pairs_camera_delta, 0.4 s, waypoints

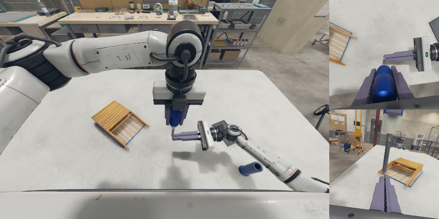R 48 133 526, -98 11 15, 0 -79 62, 2. L 36 43 402, 0 61 79, 100 1 -1, 37. Base. Head 0 52. Camera 610, 0 -62 -79

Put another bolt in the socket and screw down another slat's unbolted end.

R: grip=-1 | L: position x=+0 y=+1 z=+7 rotation rx=+0.4 ry=-0.1 rz=-0.1 grip=-37 | base forward=+0 left=+0 turn_left=+0.0 | head pan=+0.1 tilt=+0.1
